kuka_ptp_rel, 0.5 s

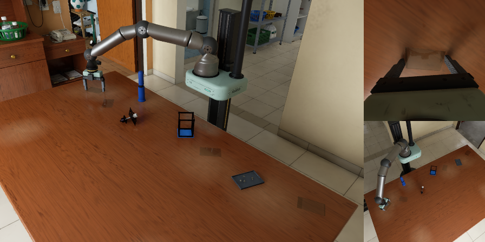R joints 49 73 8 50 -9 57 -80, 527 -497 12, 0 0 -100, -62 78 0, 106. Torso joints 535. Base. Camera 1292 1105 848, -59 -61 -53, -73 68 4

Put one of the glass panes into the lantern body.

PTP_REL {A1 1.34, A2 0.19, A3 3.37, A4 0.10, A5 -4.08, A6 0.23, A7 -17.64}
